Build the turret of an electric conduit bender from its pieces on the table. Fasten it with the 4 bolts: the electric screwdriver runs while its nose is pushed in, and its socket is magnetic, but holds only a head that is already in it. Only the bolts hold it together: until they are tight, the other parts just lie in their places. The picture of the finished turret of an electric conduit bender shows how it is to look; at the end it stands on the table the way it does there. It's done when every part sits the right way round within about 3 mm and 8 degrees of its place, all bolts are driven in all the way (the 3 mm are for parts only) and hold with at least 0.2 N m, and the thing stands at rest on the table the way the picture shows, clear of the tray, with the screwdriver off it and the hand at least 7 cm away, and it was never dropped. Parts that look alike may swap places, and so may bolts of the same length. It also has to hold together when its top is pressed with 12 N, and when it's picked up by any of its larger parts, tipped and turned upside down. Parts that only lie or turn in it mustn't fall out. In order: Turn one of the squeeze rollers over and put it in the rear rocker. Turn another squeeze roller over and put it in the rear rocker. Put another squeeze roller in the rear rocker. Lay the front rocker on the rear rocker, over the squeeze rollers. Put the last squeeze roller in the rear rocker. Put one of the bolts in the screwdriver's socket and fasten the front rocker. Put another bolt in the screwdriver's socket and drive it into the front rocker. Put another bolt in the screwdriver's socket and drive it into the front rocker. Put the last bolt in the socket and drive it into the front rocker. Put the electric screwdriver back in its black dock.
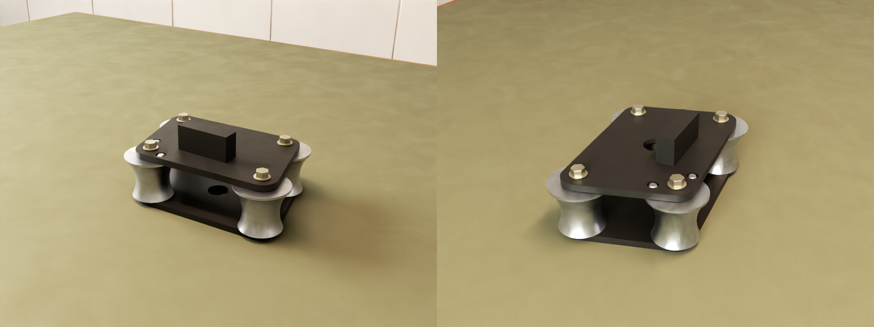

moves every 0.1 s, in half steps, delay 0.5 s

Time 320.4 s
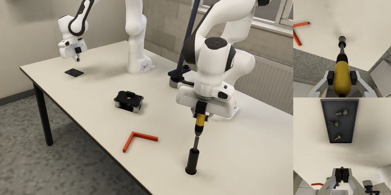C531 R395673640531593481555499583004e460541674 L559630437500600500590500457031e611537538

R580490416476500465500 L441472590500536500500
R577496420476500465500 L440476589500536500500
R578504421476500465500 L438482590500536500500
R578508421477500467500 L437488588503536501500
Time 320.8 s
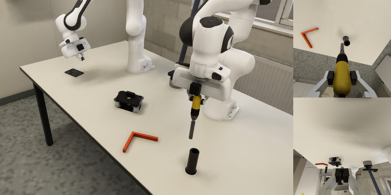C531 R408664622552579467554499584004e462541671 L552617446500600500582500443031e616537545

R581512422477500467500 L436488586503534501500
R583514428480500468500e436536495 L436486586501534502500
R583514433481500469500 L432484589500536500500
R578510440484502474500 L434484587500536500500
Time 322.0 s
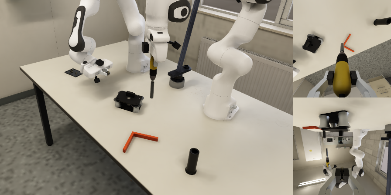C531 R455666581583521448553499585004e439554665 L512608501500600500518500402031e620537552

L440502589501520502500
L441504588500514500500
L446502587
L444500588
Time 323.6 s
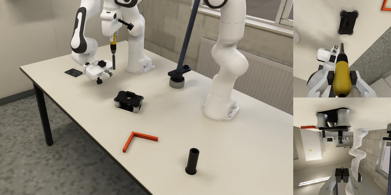C531 R457667580583521448553499585004e439554664 L460610573501600499479499402031e575544547

hold
hold
hold
hold
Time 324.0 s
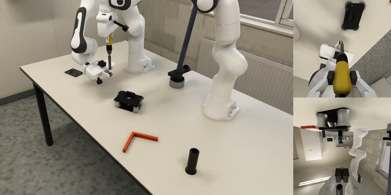C531 R457667580583521448553500585004e439554665 L456614579500600499478499402031e571546548

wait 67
L500500500500504500500
L501500502500508500500
L503502501500514500500
L503504501500522500500
L503504501500528500500
L503506501500532500500
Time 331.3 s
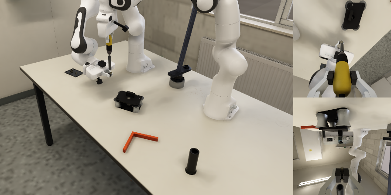C531 R457667580583521448553499585004e439554665 L456614579500600499478499402031e571546548

L503506501500534500500
L503506501500534500500
L503508501500530500500
L501510502500526500500
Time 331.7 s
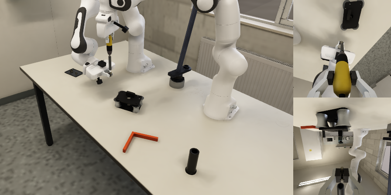C531 R457667580583521448553499585004e439554665 L457615579500600499465499406031e571546548

R500498500 L501510502500518500500
L501510502500512500500
L502510499500510500500
L501508497500512500500
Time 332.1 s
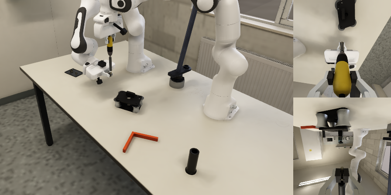C531 R457667580583521448553499585004e439554665 L457617580500600499443499418031e572546547

L501508497500514500500
L500508500500516500500
L500508500
hold
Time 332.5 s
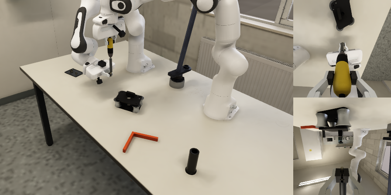C531 R457667580583521448553499585004e439554665 L457619580500600499433499426031e571546547

L500508500500496500500
L500508500500494500500
L500508500500494500500
hold
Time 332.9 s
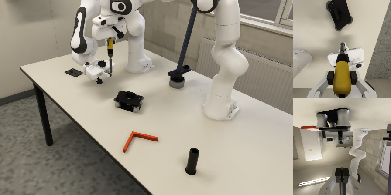C531 R457667580583521448553499584004e439554665 L458620580500600499426499433031e571546547

hold
hold
hold
hold
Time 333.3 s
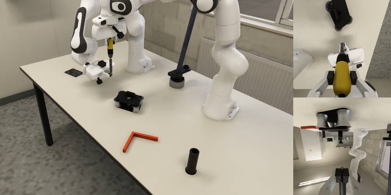C531 R457667580583521448553499585004e439554665 L457620580500600499427499431031e571546547

L500506500
L502500499
L502494499
L502488499
L501484502
L501478502
L501478502
L500482500
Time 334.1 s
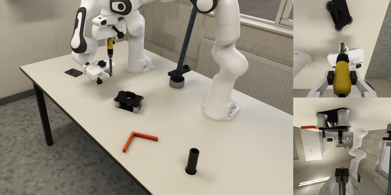C531 R457667580583521448553499585004e439554665 L458619580500600499428499431031e571546547

R500502500 L499488498
hold
hold
L500498500
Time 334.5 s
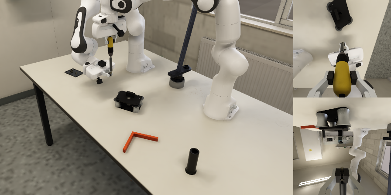C531 R457666580583521448553500585004e439554665 L458616580500600499428499431031e572546547

hold
hold
hold
hold
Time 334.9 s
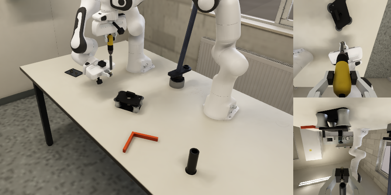C531 R457667580583521448553499585004e439554665 L458614580500600499428499431031e572546547

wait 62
L500500500500496500500
L500502500500492500500
L500504500500484500500
L500506500500476500500
L497508499500470500500
L497510499500470500500
L498512501500474500500
L501512502500478500500
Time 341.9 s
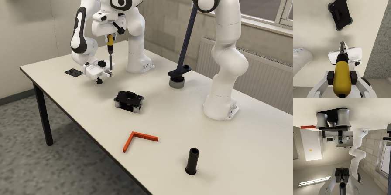C531 R457667580583521448553499585004e439554665 L458615580500600499431499428031e572546547

L500512500
L499510498500500500500
L500508500500510500500
L500506500500518500500
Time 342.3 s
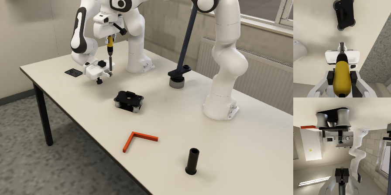C531 R457667580583521448553499585004e439554665 L457617579500600499448499415031e572546547

L502504499500526500500
L502504499500530500500
L500504500500524500500
L498502501500512500500
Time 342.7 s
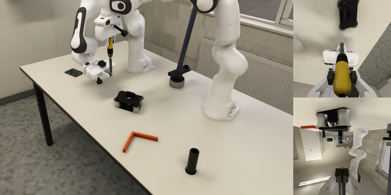C531 R457667580583521448553499584004e439554665 L457619580500600499453499412031e571546547

L500498500500498500500
L500500500500490500500
L500500500500486500500
L500500500500488500500
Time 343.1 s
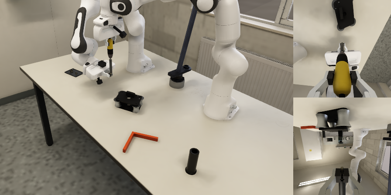C531 R457667580583521448553500585004e439554665 L457621580500600499437499422031e571546547

hold
R500498500 L500500500500498500500
hold
L500500500
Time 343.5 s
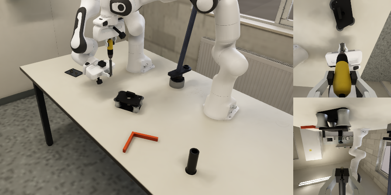C531 R457667580583521448553500585004e439554665 L457621580500600499439499421031e571546547

hold
hold
hold
hold
hold
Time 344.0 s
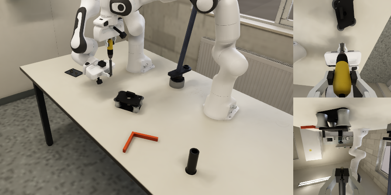C531 R457667580583521448553500585004e439554665 L457621580500600499442500418031e571546547

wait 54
R500500500500500500517
hold
hold
hold
R497498502 L503496498
R490496506 L511496491500498500500
R479494515504500502500 L520498479500496500500
R466492525509500504500 L530502461500490500500
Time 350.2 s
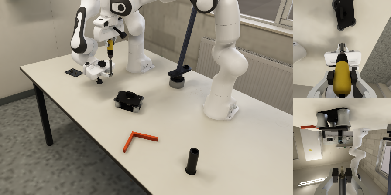C531 R457667580583521448553500585021e439554665 L457621580500600499442500418031e571546547

R453492534515502505500 L537510442500482500500
R443494537521504511500 L538518425500476500500
R440498539527506514488 L533528416500472500500
R439502542531506516500 L526538416500470500500
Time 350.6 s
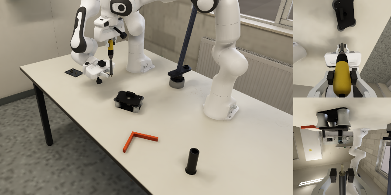C531 R455666581583521448553499585021e440553665 L459621578500600499443500418031e573545547

R441504546531508516500 L518546430499474498500
R445504548531508516500 L511550449499480498500
R445506548531510516500 L504548469500486500500
R442508547530510519500 L501536486500492500500
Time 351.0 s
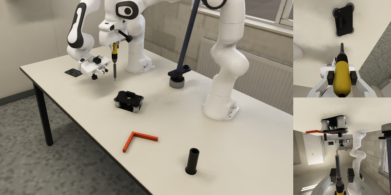C531 R445665588580532450555492583021e447548667 L466624565500600500455499411031e582541546

R442510547530510519500 L500522496
R445512548530512519500
R446514550529512520500
R447512551529514520500
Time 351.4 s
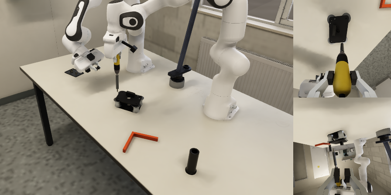C531 R433665597573551454562480576009e454544668 L470634552500600500471500404031e582542544

R447512551529514520500
R447516551527516521500
R447520551527516521500
R447520551525516522500
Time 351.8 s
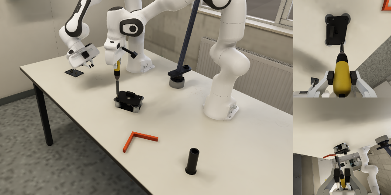C531 R421668608561569462571473565009e459543669 L470638551500600500473500404031e580542543

R450520552526516524500
R451522551525518525500
R455526549524518523500
R458534549524518523500
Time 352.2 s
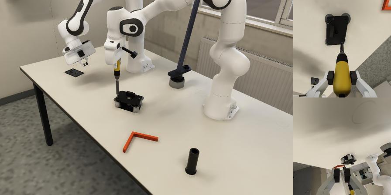C531 R410671619546584471582473551009e460542669 L470638551500600500473500404031e580542543

R459540548522518524500
R462546542520518525500
R467550534519518523500
R475554525515514521500
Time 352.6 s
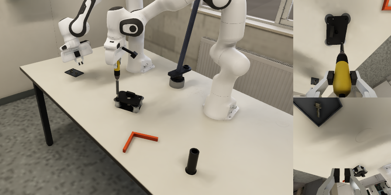C531 R399675629529594482591479535009e459542670 L470638551500600500473500404031e580542543

R483550515510510517500
R493540507506506510500
R498526501503502505500
R499512498502500503500
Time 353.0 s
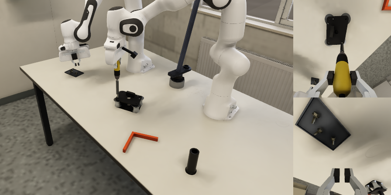C531 R390683639511599494597490520009e452545670 L470638551500600500473500404031e580542543

hold
hold
hold
hold
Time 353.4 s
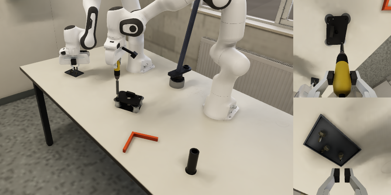C531 R387692642502600500599498512009e446549668 L470638551500600500473500404031e580542543

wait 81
L500500500
hold
L500504500
L502504499
L503506501
hold
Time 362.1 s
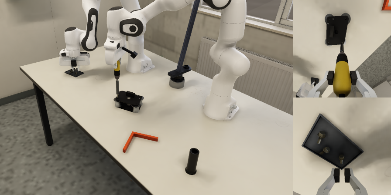C531 R387693642500600501599499513009e445549667 L470638551500600500473500404031e580542543

L500502500
L500502500
hold
hold
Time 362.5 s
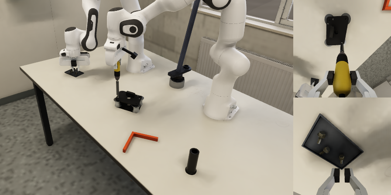C531 R387693642500600501599499513009e445549667 L470639551500600500473500404031e580542543

hold
hold
hold
hold
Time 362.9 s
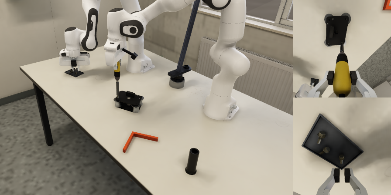C531 R387693642500600501599499513009e445549667 L470640551500600500473500404031e580542543

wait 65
L500502500
L500506500
L500508500
L500506500
L500506500
L500506500
L500506500
L500506500
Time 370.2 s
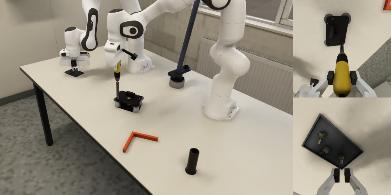C531 R387693642500600501599499513009e445549667 L470641551500600500473500404031e579542543

L500506500
L500506500
L500506500
L500506500
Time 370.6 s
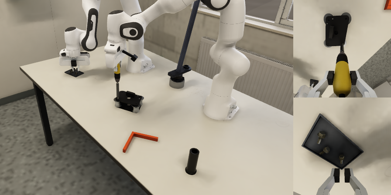C531 R387693642500600501599499513009e445549667 L470643551500600500473500404031e579543543

L500508500
L500508500
L500508500
L500508500
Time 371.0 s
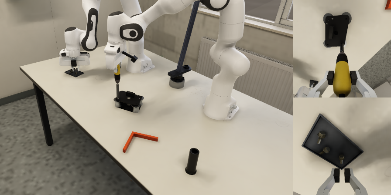C531 R387693642500600501599499513009e445549667 L470644551501600500473500404031e578543543

hold
hold
hold
L502508499
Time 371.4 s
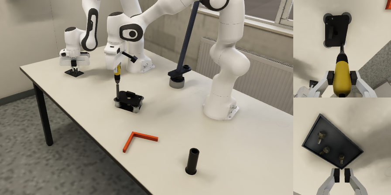C531 R387693642500600501599499513009e445549667 L470644551501600500473500404031e578543543

hold
hold
R500502500 L500508500
R500508500
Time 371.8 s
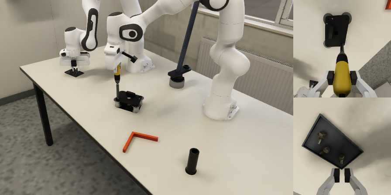C531 R387693642500600501599499513009e445549667 L470644551501600500473500404031e577543543

R499514498500502500500 L500510500
R499518498
R499520498
R500522500
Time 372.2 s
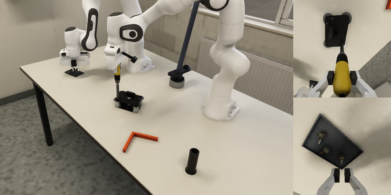C531 R387693642500600501599499513009e445549667 L470645551501600500473500404031e578543543

R502520499 L502510499
R500516500
R500512500
R500508500 L500508500
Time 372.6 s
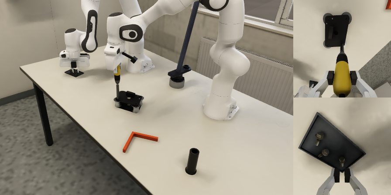C531 R387696642500600501599499512009e442552666 L470645551501600500473500404031e577543542

R499504498 L500510500
hold
R500502500500500500491
hold
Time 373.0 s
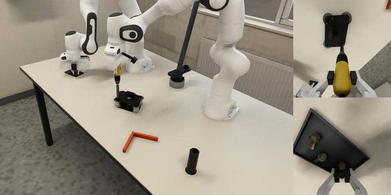C531 R387700642501600501599499512009e439554665 L470645551501600500473500404031e577543542

L500510500
hold
hold
hold
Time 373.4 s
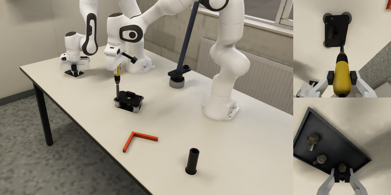C531 R387700642500600501599500512009e439554665 L470645551501600500473500404031e577543542

L502510499
hold
L500510500
L500510500
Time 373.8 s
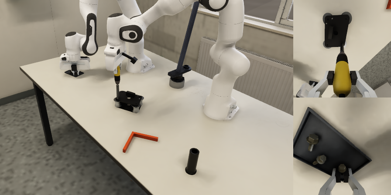C531 R387701642500600501599499512004e439554665 L470646551501600500473500404031e577544542

hold
Re495500515
L500510500
hold
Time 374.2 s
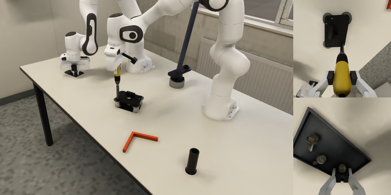C531 R387701642500600501599499512004e439554665 L470646551501600500473500404031e577544542

hold
L500510500
hold
hold
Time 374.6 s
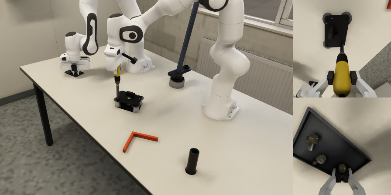C531 R387701642500600501599500512004e438554667 L470646551501600500473500404031e577544542

hold
hold
hold
hold
